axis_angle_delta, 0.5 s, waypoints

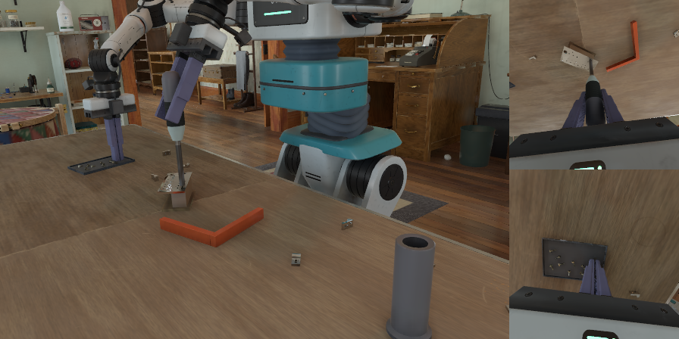R 472 -326 15, 0 0 -100, -99 -16 0, 2. L 502 110 189, 50 1 -87, 0 100 1, 34. Base. Camera 829 835 323, -55 -78 -30, -81 59 -5

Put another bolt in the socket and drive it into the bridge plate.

right position: 0.0 0.0 -0.1; rotation: 0.23 0.90 -0.38 0.2; gripper: 0.0
left position: -0.1 0.1 -0.7; rotation: -0.16 0.98 -0.13 0.7; gripper: 0.1
base: 0.0 0.0 0.0
